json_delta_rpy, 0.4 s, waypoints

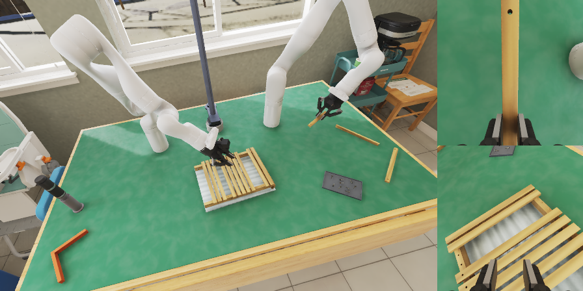R 366 0 131, 14 63 -76, 87 -44 -21, 29. L 202 532 110, -11 -36 -92, -82 -49 29, 14. Camera 908 -96 795, -69 8 -72, 21 97 -10

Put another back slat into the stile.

{"right": {"position": {"x": 22.1, "y": -20.5, "z": 10.9}, "rotation": {"roll": 8.7, "pitch": -18.0, "yaw": 10.9}, "grip": 0.37}, "left": {"position": {"x": 24.0, "y": -64.9, "z": 15.0}, "rotation": {"roll": -6.7, "pitch": 7.0, "yaw": 9.1}, "grip": 0.00}}
